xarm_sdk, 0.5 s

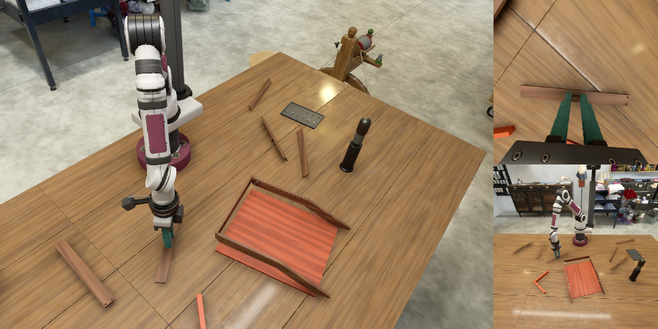R 261 -202 24, 0 0 -100, -62 79 0, 17. Camera 682 -484 829, -41 56 -72, 75 65 8
arm.set_servo_cartesian([260.7, -202.3, 23.5, 179.9, -0.2, -141.9])
arm.set_gripper_position(181)

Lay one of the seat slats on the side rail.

arm.set_servo_cartesian([278.5, -160.1, 71.2, 179.8, -0.2, -146.8])
arm.set_gripper_position(118)
